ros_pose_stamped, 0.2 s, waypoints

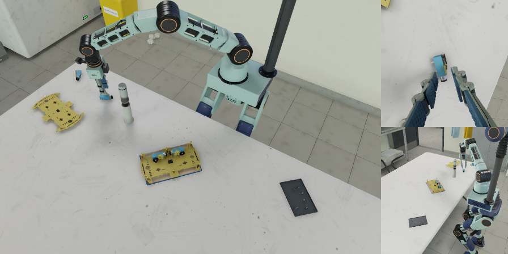R 395 -512 834, -13 -7 -99, -86 -50 15, 30. Base. Camera 1087 371 1830, -55 -31 -77, -52 85 3
pose: {position: {x: 0.3954, y: -0.5121, z: 0.8339}, orientation: {x: 0.864, y: -0.498, z: -0.041, w: 0.063}}
gripper: {position: 0.0303}
base: {forward: 0.0000, left: 0.0000, turn_left: 0.000}

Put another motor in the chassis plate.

gripper: {position: 0.0133}
